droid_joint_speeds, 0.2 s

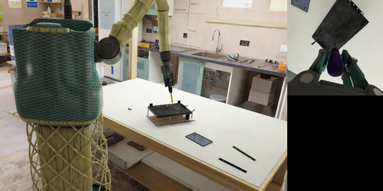R joints 149 27 -29 122 126 23 51, 474 -604 243, -10 -22 -97, 61 75 -23, 32. Torso joints 754. Base. Camera -1364 -474 800, 94 3 -34, 5 -100 4

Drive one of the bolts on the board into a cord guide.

[0.00, 0.00, 0.00, 0.00, 0.00, 0.00, 0.00, 1.00, 0.000, 0.000, 0.000, 0.00]
